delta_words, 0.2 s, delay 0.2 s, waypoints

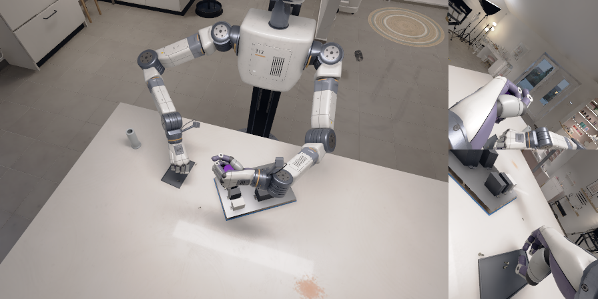R -164 970 553, -12 99 -12, 40 -6 -92, 4, tips 18 33 106, 18 61 108, 6 44 74, -10 40 66, -21 39 59. L -19 677 431, -68 -2 73, 72 16 68, 0, tips 37 -65 102, 20 -36 71, 5 -34 71, -9 -29 69, -21 -28 68. Base. Camera 1784, 2 83 56, 100 -2 0

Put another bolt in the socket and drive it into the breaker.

R left 3 down 21 away 13 tipaway 1 cw 4 tipright 2 close 1t500500500i500500500m500500500r500500500l500500500 L away 1 tipaway 0t497495498i501492484m500492484r499487479l499487477 B500499500
